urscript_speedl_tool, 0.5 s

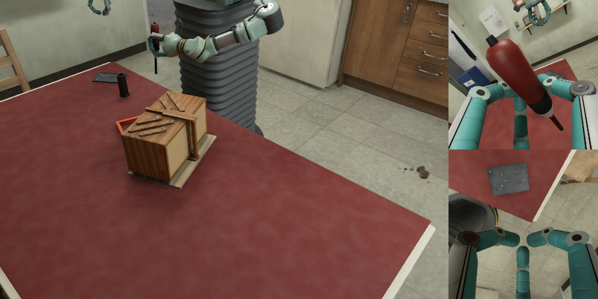R -581 547 1767, -10 99 -2, -68 -5 74, 12, tips 0 -14 132, 12 7 132, -12 7 133. L -296 553 1432, -84 7 53, 53 0 85, 17, tips 0 29 145, 5 -9 140, -6 -9 140. Base. Camera 835, 0 61 79, 100 1 0

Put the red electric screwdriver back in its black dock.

speedl(in_tool([0.000, 0.003, 0.001, 0.00, 0.00, 0.00]), a=5) # right
rq_move(234) # right
set_thumb([0.000, 0.000, 0.000]) # right
set_index([0.000, 0.000, 0.000]) # right
set_middle([0.000, 0.000, 0.000]) # right
speedl(in_tool([0.001, 0.001, 0.003, 0.00, 0.00, 0.00]), a=5) # left
rq_move(251) # left
set_thumb([0.000, 0.000, 0.000]) # left
set_index([0.000, 0.000, 0.000]) # left
set_middle([0.000, 0.000, 0.000]) # left
set_base([0.034, -0.255, 0.002])
